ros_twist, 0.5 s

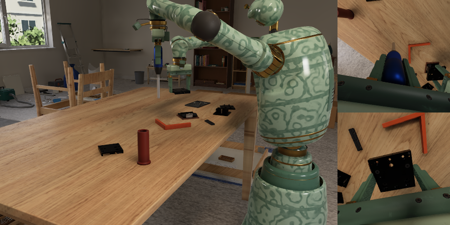R 530 95 161, -1 -1 -100, 68 73 -2, 80. L 503 360 321, 0 1 -100, 50 -87 -1, 34. Base. Camera -94 1448 427, 44 -86 -25, -89 -45 0

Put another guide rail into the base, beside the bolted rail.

right_twist: {linear: {x: 0.000, y: 0.000, z: 0.000}, angular: {x: 0.00, y: 0.00, z: 0.00}}
right_gripper: {position: 0.069}
left_twist: {linear: {x: 0.000, y: 0.000, z: 0.000}, angular: {x: 0.00, y: 0.00, z: 0.00}}
left_gripper: {position: 0.000}
cmd_vel: {linear: {x: 0.000, y: -0.126}, angular: {z: 0.002}}
